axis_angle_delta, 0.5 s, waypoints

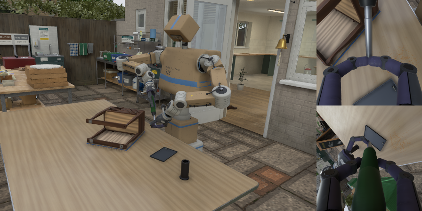R 300 56 226, 27 68 -68, -65 -39 -65, 23, tips 0 -19 145, 0 20 146. L 340 147 125, 0 -71 -71, -97 18 -18, 0, tips 0 5 129, 0 -6 130. Base. Camera 1124 1257 654, -56 -78 -28, -82 57 4

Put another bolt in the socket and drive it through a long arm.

right position: 0.0 -0.1 0.1; rotation: -0.29 -0.71 0.64 6.5; gripper: 0.8; thumb: 0.0 2.6 -1.3; index: 0.0 -3.9 -2.2
left position: -0.1 0.0 0.2; thumb: 0.0 -0.2 -0.1; index: 0.0 0.9 -0.7
base: 0.0 0.0 0.0
